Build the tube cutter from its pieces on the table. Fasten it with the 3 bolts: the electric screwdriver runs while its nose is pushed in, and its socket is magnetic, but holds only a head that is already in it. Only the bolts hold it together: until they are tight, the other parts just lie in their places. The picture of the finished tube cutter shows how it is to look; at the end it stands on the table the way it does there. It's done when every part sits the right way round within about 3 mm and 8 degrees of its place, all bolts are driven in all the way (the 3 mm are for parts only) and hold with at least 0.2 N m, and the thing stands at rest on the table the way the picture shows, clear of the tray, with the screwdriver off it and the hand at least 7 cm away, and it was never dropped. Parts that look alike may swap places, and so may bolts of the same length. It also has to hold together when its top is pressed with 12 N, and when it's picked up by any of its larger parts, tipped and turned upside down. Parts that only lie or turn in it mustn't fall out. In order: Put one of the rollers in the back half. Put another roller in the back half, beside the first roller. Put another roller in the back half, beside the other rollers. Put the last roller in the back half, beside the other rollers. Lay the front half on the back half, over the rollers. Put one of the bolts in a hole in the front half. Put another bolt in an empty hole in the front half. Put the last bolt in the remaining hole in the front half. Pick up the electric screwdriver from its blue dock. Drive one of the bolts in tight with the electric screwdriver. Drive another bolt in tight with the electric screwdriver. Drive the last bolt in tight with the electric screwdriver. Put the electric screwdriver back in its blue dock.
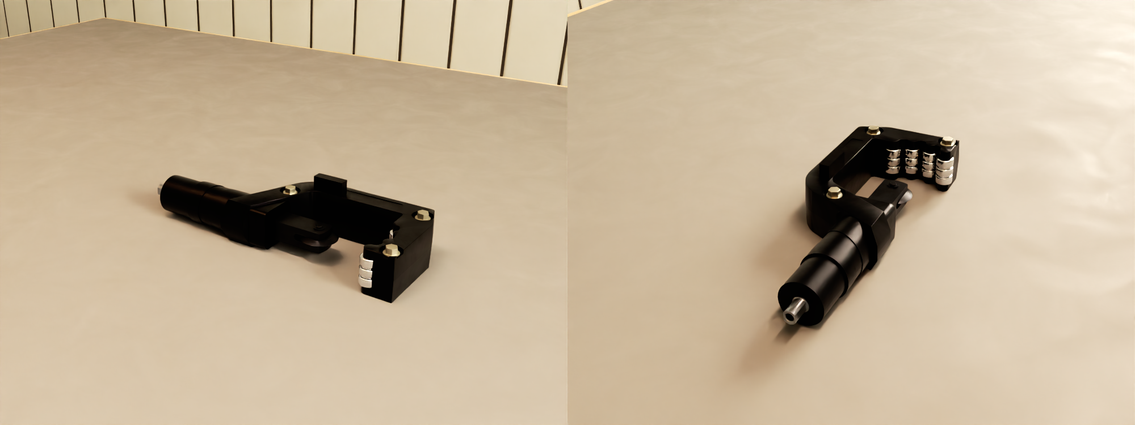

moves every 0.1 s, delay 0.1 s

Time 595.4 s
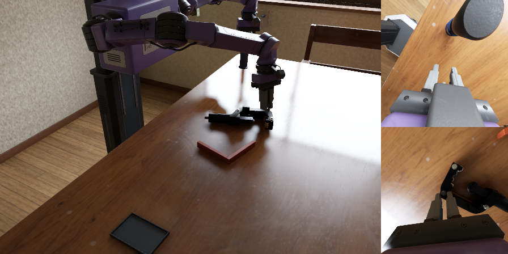C532 R566644505509598484414500450015e485568487 L561623607500600501600500501030e528575684

hold
hold
hold
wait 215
L500499500500500500529
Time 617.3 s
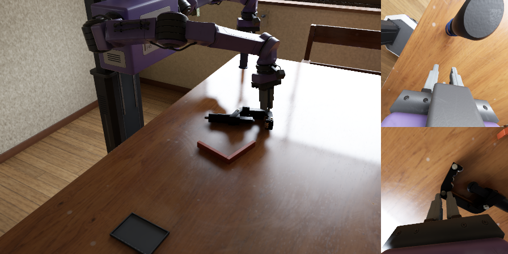C532 R566644505509598484414500450015e485568487 L561623607500600501600500501030e528575684

L500496499499497500500
L501491499497492500500
L501483498494484500500
L501476499492476500500
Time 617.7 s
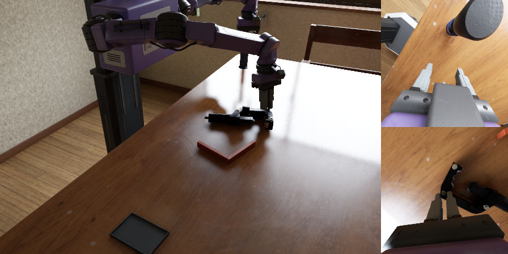C532 R566644505509598484414500450015e485568487 L562621607500600500600500505059e528575684

L501469498489469500500
L501465498487464501500
L501464499486461502500
L501465501485460503500
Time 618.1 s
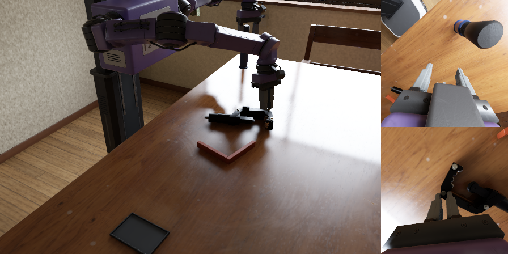C532 R566644505509598484414500450015e485568487 L562612606502599489593502536059e526578686

L500467504485459505500
L500469506485460507500
L500472509484460508500
L500474511484461509500
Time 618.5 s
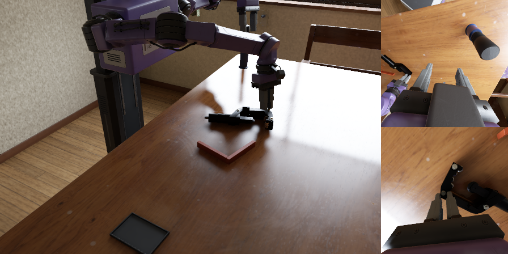C532 R566644505509598484414500450015e485568487 L562602608505596474570515570059e522583688

L499475514483461511500
L499477517483462512500
L499478521483462514500
L500481524483463515500
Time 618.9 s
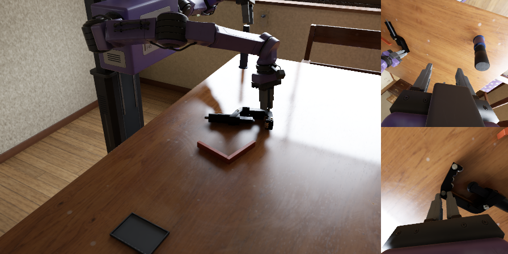C532 R566644505509598484414500450015e485568487 L562595612509591460535535587059e518591690

L500484528483464517500
L499488531482465518500
L499491533482466519500
L499494534481466520500
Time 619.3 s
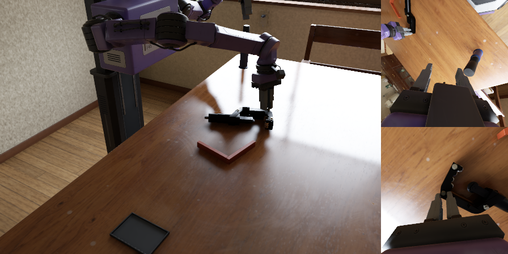C532 R566644505509598484414500450015e485568487 L561590620512584447494554584059e511599692

L499497534481467521500
L499500533481468522500
L499502532481469524500
L498505530481470525500
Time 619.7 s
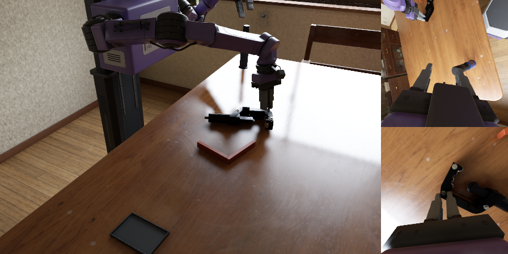C532 R566644505509598484414500450015e485568487 L561589630515575435455563563059e502607693

L498507529480471526500
L498510529480472526500
L499515528480474527500
L499521525480475528500
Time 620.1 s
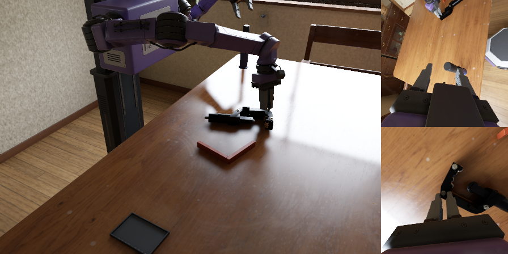C532 R566644505509598484414500450015e485568487 L560591639517565426424557531059e492612692

L499526520479476530500
L498530515479477530500
L499533510479479531500
L499534505480481529500
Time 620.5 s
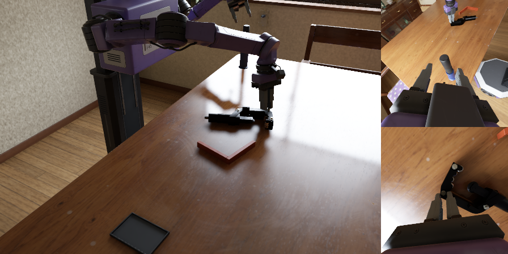C532 R566644505509598484414500450015e485568487 L560599645519553417406533499059e481616691

L501535500483484526500
L501535497486488521500e478506492
L502533494491492514500e482501496
L502530492495495508500e485498498
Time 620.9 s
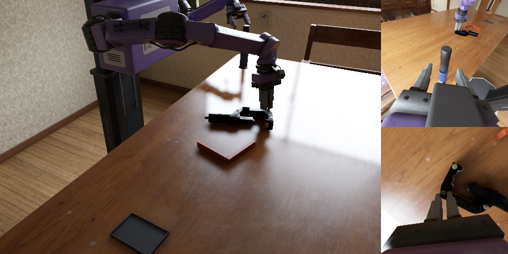C532 R566644505509598484414500450015e485568487 L560609645521542412402505480059e473619688

L502524492
L501517492e494497500
L501510495
L500505497500500500500
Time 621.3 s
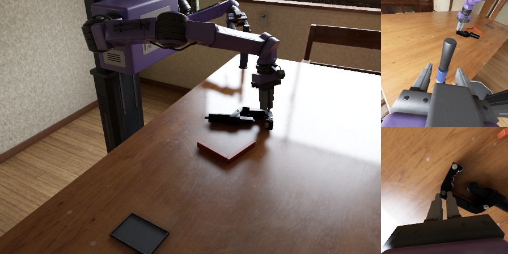C532 R566644505509598484414500450015e485568487 L561617643521541411403500476059e469619688

hold
hold
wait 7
L501500498
L501502493e500498502
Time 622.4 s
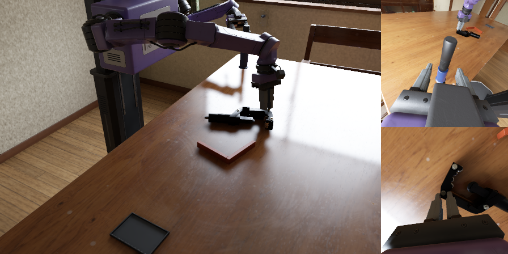C532 R566644505509598484414500450015e485568487 L561617642521541411403500477059e469619688

L503505485e500495503
L504510475e499489507
L505513467e501485509
L506516463e504483510
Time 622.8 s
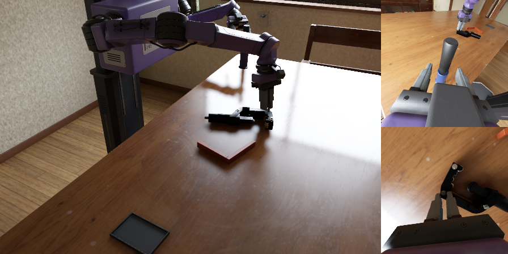C532 R566644505509598484414500450015e485568487 L562619638521541411403500477059e469617689

L507516463e507483510
L508515466e510483510
L507513470e511483510
L505510477
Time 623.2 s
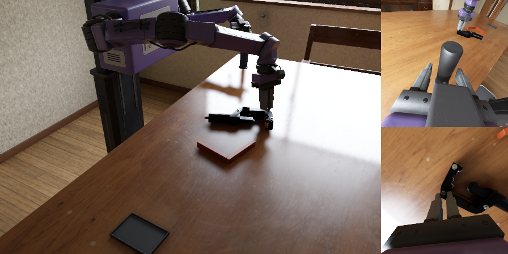C532 R566644505509598484414500450015e485568487 L564624627521541411403500477059e471612692

L503507484e507488506
hold
hold
L500501498
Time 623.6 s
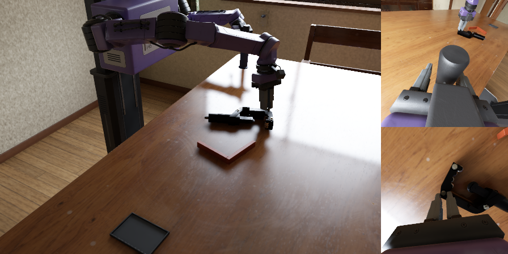C532 R566644505509598484414500450015e485568487 L565626622521541411403500477059e473609694

hold
hold
L500500500500500500460
L500500500500500500460
L500500500500500500460
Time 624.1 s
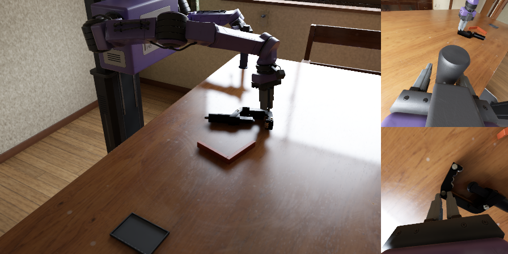C532 R566644505509598484414500450015e485568487 L565626621521541411403500477048e473608694

L500500500500500500490
L500500500500500500490
L500500500500500500490
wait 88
R500497500 L499497500
R500494500499500499500 L499493500
R498487499498498497500 L499485500
R495481498496495493500e489484487 L499477500
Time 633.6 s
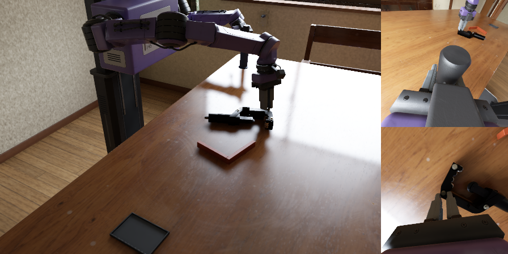C532 R566644505509598484414500450015e485568487 L565626621521541411403500477036e473608694

R490476495492491488500 L499470500
R486474492488487483500 L499466499
R479477489484484478500e466466469 L499464499
R472482488481482475485 L499464499
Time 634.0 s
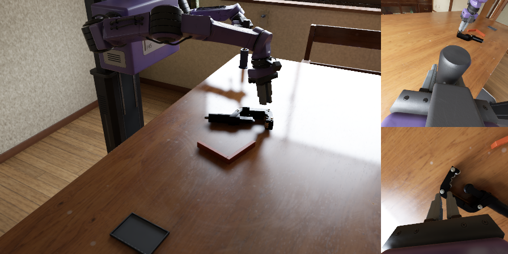C532 R564638504520596478417504444015e481562482 L565618622521541411403500477036e474606695

R465488487479481474500e461472470 L499464497
R461492487477481474500 L500465493500501500500
R458495487476482474500e467486477 L502468484500503500500
R458497488475483475500 L503472473500506500500
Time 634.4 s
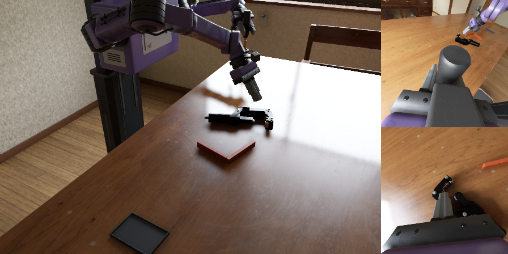C532 R555633500549580465431510428000e469552473 L565608621521541411403500477036e476603696

R460499489475484476500e481504482 L505479459500508500500
R463502490476486478500 L505486445499510500500
R468507492480489481500 L505493434500511500500
R473511494484492485500 L503498425500512500500
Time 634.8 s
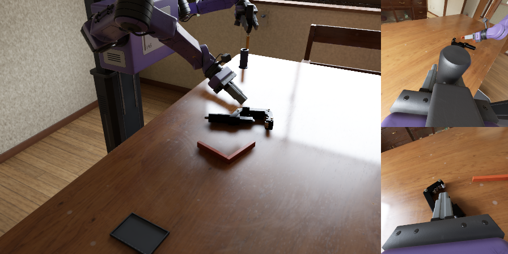C532 R543632496572555458447505415000e462551467 L566601611515541410401500484036e486599698

R480516496489495490500 L499500420500512500500
R485518497 L494501418500512499500
R490517498 L489501422500512499500
R494513498 L486502427500512499500
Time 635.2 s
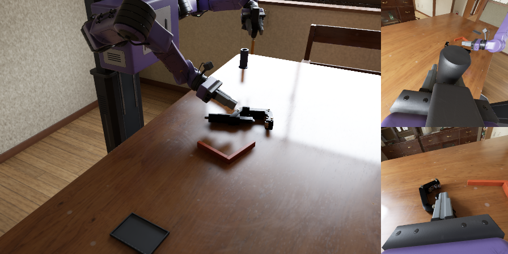C532 R536636494582539457454500411000e463556465 L567600588503541409400499497036e506592695

R497508498 L483503433500512500500
L482503435499512500500
L480503435499512500500
L478503433500513500500
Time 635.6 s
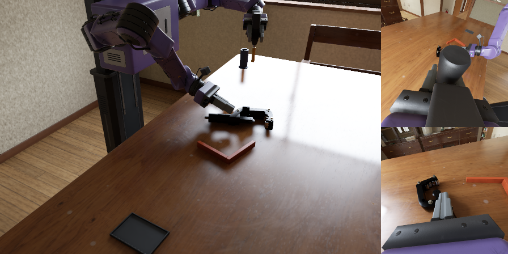C532 R534640494582538457454499411000e464559465 L562601566491541409401500510036e524582688

L476503431500513500500
L474503430500512500500
L473502429500512499500
L471501429500512499500
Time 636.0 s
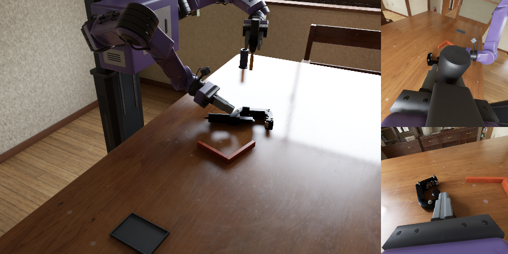C532 R534640494582538457454499411000e464559465 L555602546478541411403499524036e539572673

L470500430500512499500
L469499430499512500500
L470500432499512500500
L471503433499512500500
